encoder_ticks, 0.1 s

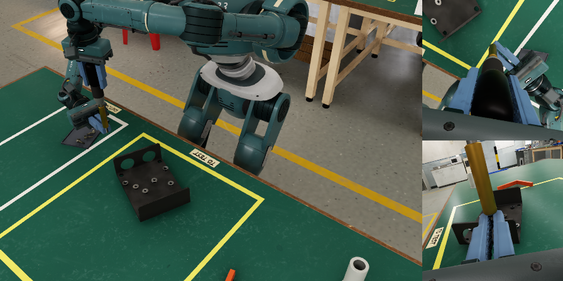R joints 36 58 -67 96 -8 46 -119, 428 -120 119, 18 98 0, 98 -18 0, 5. L joints 111 -7 -97 69 -66 89 -86, 429 -111 281, -2 0 -100, 33 -94 0, 36. Torso joints 359. Base. Camera 961 697 867, -59 -47 -65, -62 79 -1
2458,2709,1288,3142,1952,2568,689,5,3316,1974,950,2838,1297,3066,1071,36,359,0,0,2048

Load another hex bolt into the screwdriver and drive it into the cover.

2458,2709,1288,3142,1952,2568,689,22,3316,1975,951,2839,1298,3065,1071,0,359,0,0,2048
